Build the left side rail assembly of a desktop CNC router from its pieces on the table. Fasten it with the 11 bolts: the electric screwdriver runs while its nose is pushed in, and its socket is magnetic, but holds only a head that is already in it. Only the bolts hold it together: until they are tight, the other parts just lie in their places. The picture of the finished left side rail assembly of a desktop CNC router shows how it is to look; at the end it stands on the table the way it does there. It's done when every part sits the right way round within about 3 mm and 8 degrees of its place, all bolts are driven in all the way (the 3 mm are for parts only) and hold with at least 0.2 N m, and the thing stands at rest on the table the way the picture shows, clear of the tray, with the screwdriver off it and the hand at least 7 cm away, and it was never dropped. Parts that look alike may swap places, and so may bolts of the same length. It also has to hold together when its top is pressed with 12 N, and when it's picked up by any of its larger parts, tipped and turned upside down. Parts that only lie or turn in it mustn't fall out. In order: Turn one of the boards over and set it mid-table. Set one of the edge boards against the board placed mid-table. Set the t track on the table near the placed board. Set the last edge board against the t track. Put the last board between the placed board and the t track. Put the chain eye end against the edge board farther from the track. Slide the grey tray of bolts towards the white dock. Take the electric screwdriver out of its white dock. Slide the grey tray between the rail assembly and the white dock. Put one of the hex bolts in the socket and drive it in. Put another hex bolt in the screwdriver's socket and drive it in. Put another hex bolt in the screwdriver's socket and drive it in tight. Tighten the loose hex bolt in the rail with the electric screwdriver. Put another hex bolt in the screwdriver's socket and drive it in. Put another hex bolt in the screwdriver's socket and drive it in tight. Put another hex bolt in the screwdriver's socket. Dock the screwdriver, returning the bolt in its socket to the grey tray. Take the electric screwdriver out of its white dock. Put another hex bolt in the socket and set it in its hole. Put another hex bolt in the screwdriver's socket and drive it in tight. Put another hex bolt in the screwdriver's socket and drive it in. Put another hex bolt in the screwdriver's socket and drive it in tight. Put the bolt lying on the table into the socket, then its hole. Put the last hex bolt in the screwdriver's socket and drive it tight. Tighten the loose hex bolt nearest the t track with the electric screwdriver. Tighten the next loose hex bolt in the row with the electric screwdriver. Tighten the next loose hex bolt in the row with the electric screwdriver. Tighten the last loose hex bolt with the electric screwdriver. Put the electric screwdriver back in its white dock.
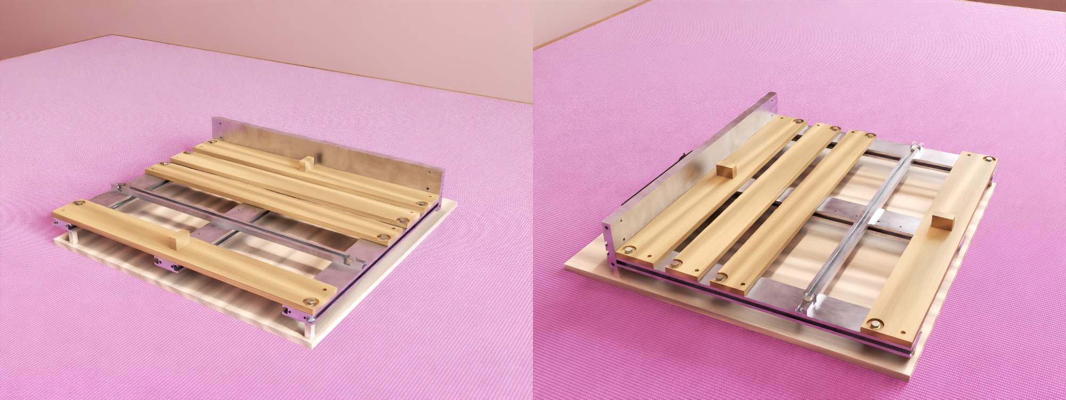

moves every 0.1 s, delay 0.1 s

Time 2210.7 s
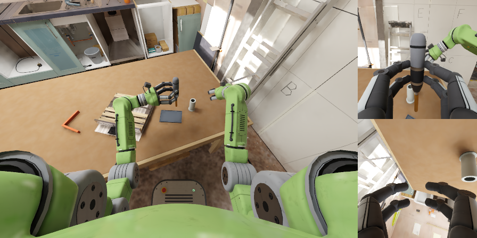C558 R558630383502565576408531477030t518477631i518523631m482523631r482477631e550615263 L494613364593499536536500407023t519519646i518480646m482480646r482519646e446630266 E500558

L542498527500493499500
L542498527500492499500
L539498526501493500500
L529502520501495500500
L518507512500496500500
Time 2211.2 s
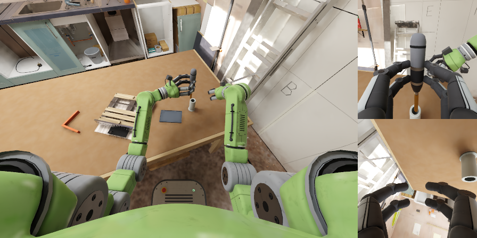C558 R558630383502565576408531477030t518477631i518523631m482523631r482477631e550615263 L516613379589498546546501411023t519519646i518480646m482480646r482519646e452628274 E500558

L507507505
L501505500
L499501498
hold
hold
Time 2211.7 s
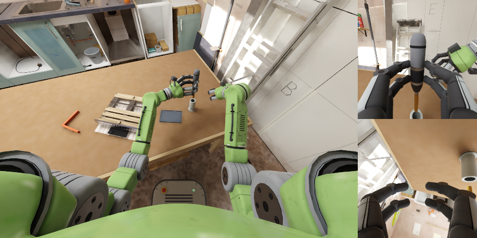C558 R558630383502565576408531476030t518477631i518523631m482523631r482477631e550615263 L519617381588498548548500412023t519519646i518480646m482480646r482519646e454628276 E500558

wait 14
L499500499
L499502498
L500504498
L500508498
L500513498
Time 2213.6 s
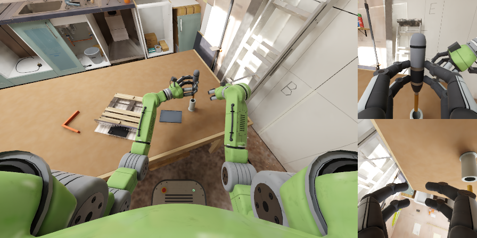C558 R558630383502565576408530476030t518477631i518523631m482523631r482477631e550615263 L519618381588498548548500412023t519519646i518480646m482480646r482519646e454629275 E500558

L499518498
L499520498
L499524498
L499526498
L498526498
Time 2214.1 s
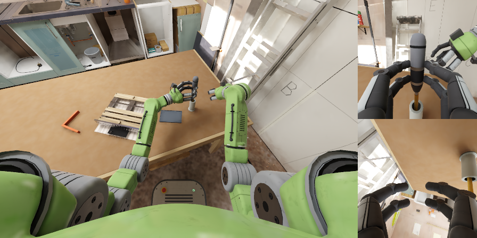C558 R558630383502565576408530476030t518477631i518523631m482523631r482477631e550615263 L519628381588498548548500412023t519519646i518480646m482480646r482519646e454631274 E500558

L499522499
L500515499
L501507499t500471486
hold
hold
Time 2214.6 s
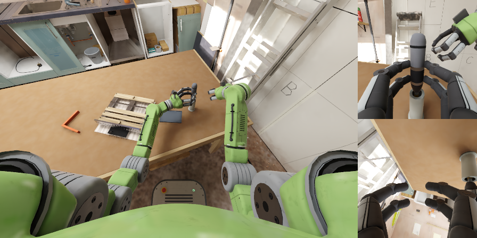C558 R558630383502565576408531476030t518477631i518523631m482523631r482477631e550615263 L518639381588498548548500412023t519519646i518480646m482480646r482519646e454633274 E500558

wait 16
L500499499
L500500499
L500502499
L500503498
L500504498
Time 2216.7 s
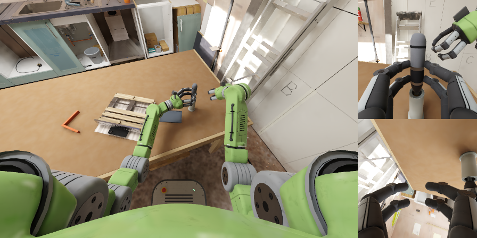C558 R558630383502565576408530476030t518477631i518523631m482523631r482477631e550615263 L519640381588498548548500412023t519519646i518480646m482480646r482519646e454633274 E500558

L500504498
L500503499
L500503500
L499504500
L499503499
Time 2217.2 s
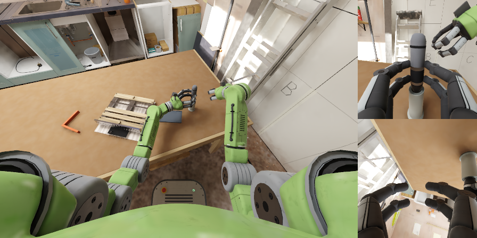C558 R558630383502565576408530476030t518477631i518523631m482523631r482477631e550615263 L519642381588498548548500412023t519519646i518480646m482480646r482519646e454633274 E500558

L500502499
hold
hold
L500499499
hold
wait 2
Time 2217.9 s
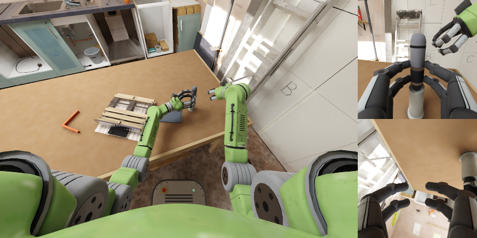C558 R558630383502565576408531476030t518477631i518523631m482523631r482477631e550615263 L519644381588498548548500412023t519519646i518480646m482480646r482519646e454633274 E500558

Lt500478491i500533483m500534483r500468485
Lt500493498i500511497m500511497r500490497
Lt500501500i500499500m500499500r500501500
Lt500501500i500499500m500499500
Lt500501500i500499500m500499500r500501500
Lt500502500i500499500m500499500r500501500
Lt500506500i500494500m500494500r500506500
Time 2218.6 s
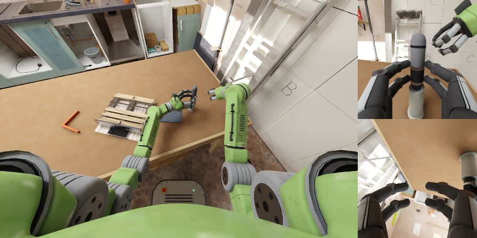C558 R558630383502565576408531476030t518477631i518523631m482523631r482477631e550615263 L519644381588498548548500412029t519522647i518478646m482478646r482522646e454633274 E500558

Lt500513500i500486500m500486500r500514500
Lt500516500i500483500m500482500r500518500
hold
Lm500493500
Li500497500r500503500
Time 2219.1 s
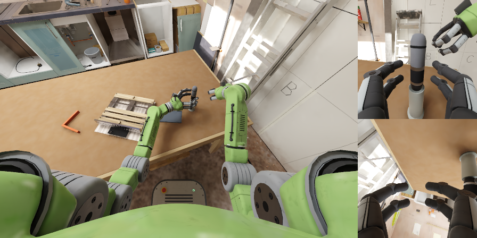C558 R558630383502565576408530476030t518477631i518523631m482523631r482477631e550615263 L519644381588498548548500412062t519539647i518461647m482460647r482540646e454633274 E500558

Lt500501500
hold
L498500498
L494500496
L487499492
L478500487
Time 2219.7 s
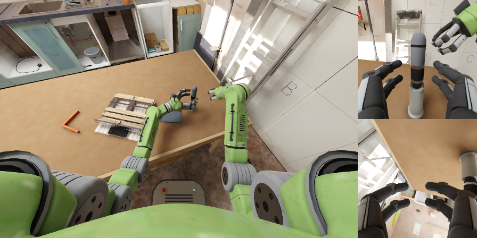C558 R558630383502565576408530476030t518477631i518523631m482523631r482477631e550615263 L517644380588498548548500412065t519541647i518460647m482459647r482541646e454634273 E500558

L471501484
L470499483
L472499483
L479499486
L487499491
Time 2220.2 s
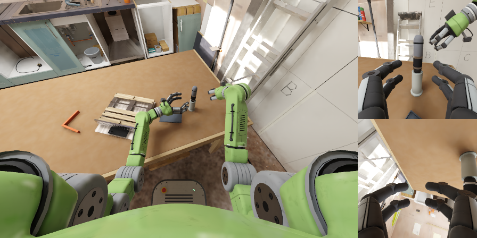C558 R558630383502565576408530476030t518477631i518523631m482523631r482477631e550615263 L503644372587498549549500413065t519541647i518460647m482459647r482541646e450636265 E500558

L494499496
hold
hold
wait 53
L500497499
L500494499
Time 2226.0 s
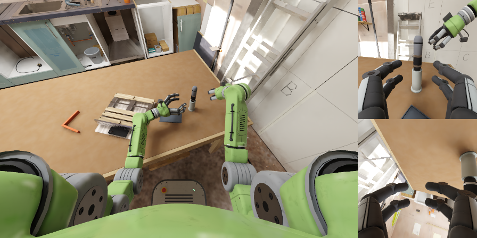C558 R558630383502565576408531476030t518477631i518523631m482523631r482477631e550615263 L500644370588498548548500412065t519541647i518460647m482459647r482541646e449636263 E500558

L496490500500500501500
L490487502501500503500
L478488507501499506500
L467492512501499509500
L459496515502499511500
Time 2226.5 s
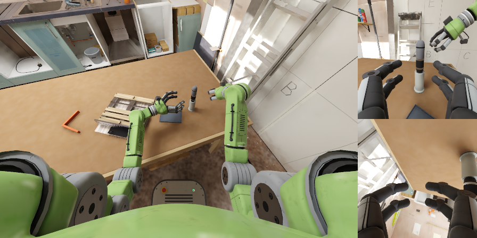C558 R558630383502565576408530476030t518477631i518523631m482523631r482477631e550615263 L495639372587502549549503413065t519541647i518460647m482459647r482541646e448635264 E500558

L454498516502499512500
L452498516501499513500
L453496516501499513500
L454496511502499513500
L453497504502500514500
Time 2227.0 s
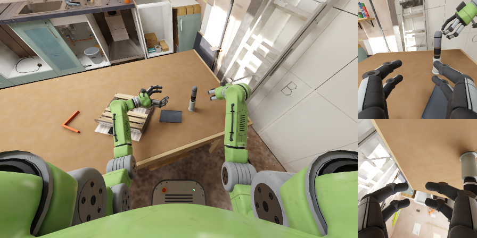C558 R558630383502565576408531476030t518477631i518523631m482523631r482477631e550615263 L471638381584519551548517414065t519541647i518460647m482459647r482541646e441630274 E500558

L453498494501500513500
L452498486501500513500
L453499482501501513500
L454499481500501513500
L455500482500501513500
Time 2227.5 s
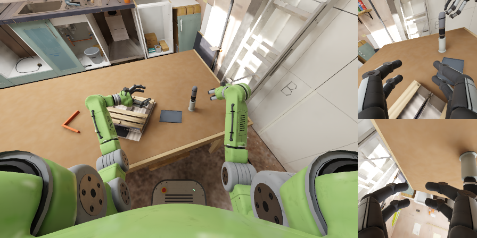C558 R558630383502565576408531476030t518477631i518523631m482523631r482477631e550615263 L444637378577537551542531415065t519541647i518460647m482459647r482541646e433626277 E500558

L455499482500502513500
L455499482500502513500
L455500482500502513500
L455501481500503513500
L455500480500503513500
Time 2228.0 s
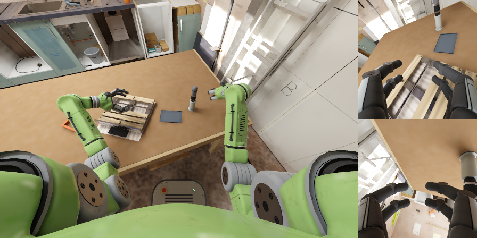C558 R558630383502565576408531476030t518477631i518523631m482523631r482477631e550615263 L418638369568554550531540414065t519541647i518460647m482459647r482541646e425622277 E500558

L456500480500503513500
L457499480499503513500
L459499477499504513500
L462501471499504513500
L469501464499504513500
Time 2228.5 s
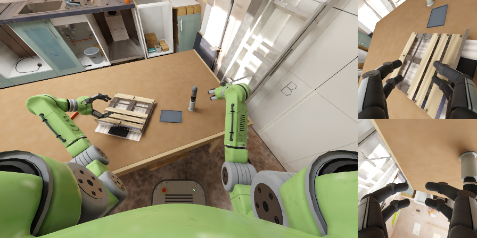C558 R558630383502565576408531476030t518477631i518523631m482523631r482477631e550615263 L394638358556569546516546413065t519541647i518460647m482459647r482541646e416617277 E500558

L476500458498504512500
L480500455498504512500
L482500455498504512500e508490480
Re500500501 L483500457498504512500e509486481
L484501460498504511500
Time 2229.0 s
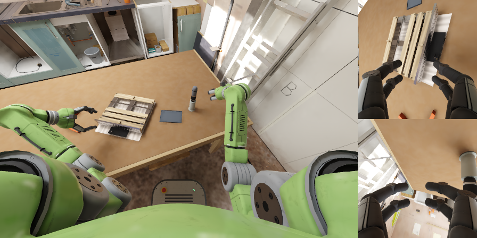C558 R558631383502565576408531476030t518477631i518523631m482523631r482477631e550615263 L379640336541581542499546411065t519541647i518460647m482459647r482541646e416616268 E500558

L488503469497504508500e506491489
Re500500501 L492500481498503505500
L496499490e502493497
hold
hold
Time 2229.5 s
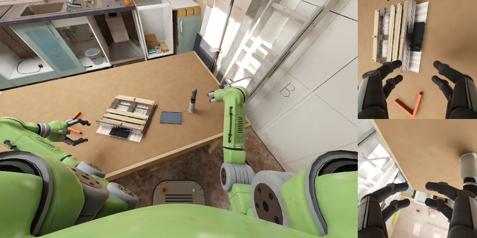C558 R558635383502565576408531476030t518477631i518523631m482523631r482477631e550619263 L372643322533587537489543410065t519541647i518460647m482459647r482541646e419614262 E500558

hold
hold
hold
hold
hold
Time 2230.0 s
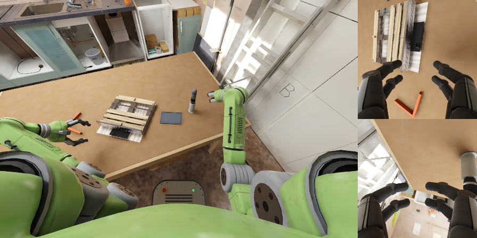C557 R558635383502565576408531476030t518477631i518523631m482523631r482477631e550619263 L372644322533587537489543410065t519541647i518460647m482459647r482541646e419614262 E500558

L501499499
hold
hold
hold
hold
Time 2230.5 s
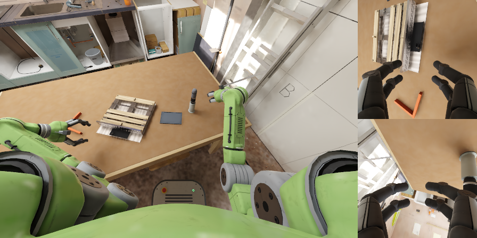C558 R558635383502565576408531476030t518477631i518523631m482523631r482477631e550619263 L372644322533587537489543410065t519541647i518460647m482459647r482541646e419614262 E500558

done
